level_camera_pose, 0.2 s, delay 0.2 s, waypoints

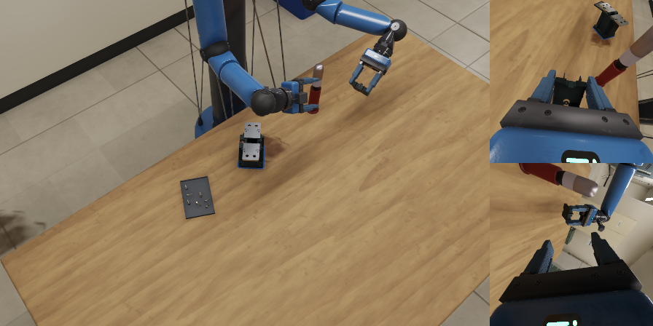R 211 1117 1075, 74 39 55, -3 -79 61, 73. L 400 1216 1208, -53 56 -63, -77 -2 64, 58. Base. Camera 1359, -1 81 58, 100 1 0
R553779519574539555497421561073 L600804552447556437423498564058 B500500500

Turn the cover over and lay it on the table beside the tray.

R558779523573535559491419558073 L597801548439543433422484561048
